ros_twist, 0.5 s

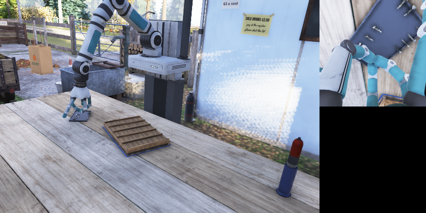R 574 -43 799, 6 -7 -100, -53 84 -9, 1, tips 0 -6 132, 102 -33 138, 6 6 133, -7 9 134, -104 -34 137. Base. Camera 1206 1059 1293, -72 -60 -34, -65 75 5

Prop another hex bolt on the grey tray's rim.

twist: {linear: {x: -0.078, y: -0.095, z: 0.004}, angular: {x: 0.12, y: 0.02, z: -1.80}}
gripper: {position: 0.000}
thumb: {thumb_x: 0.000, thumb_y: 0.000, thumb_z: 0.000}
index: {index_x: -0.001, index_y: 0.000, index_z: 0.000}
middle: {middle_x: 0.000, middle_y: 0.000, middle_z: 0.000}
ring: {ring_x: 0.000, ring_y: 0.000, ring_z: 0.000}
little: {little_x: -0.008, little_y: -0.001, little_z: -0.004}
cmd_vel: {linear: {x: 0.000, y: 0.000}, angular: {z: 0.000}}
